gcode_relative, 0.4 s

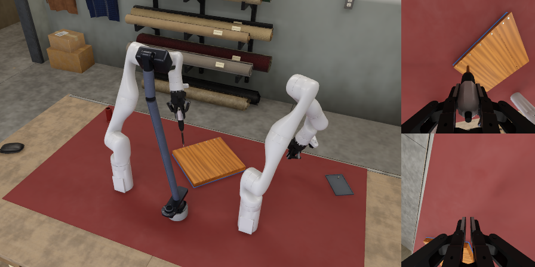R 497 -427 876, 18 29 -94, -82 -48 -31, 8. L 451 187 995, -22 -21 -95, 9 -98 19, 29. Camera -997 -499 2074, 74 29 -60, 37 -93 1

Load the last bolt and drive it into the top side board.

T1 G91 G1 X12.1 Y-61.3 Z-9.7 A0.4 B6.0 C-28.7 S9.0
T2 G91 G1 X-5.7 Y13.0 Z-9.9 A1.6 B-1.4 C-0.2 S14.9
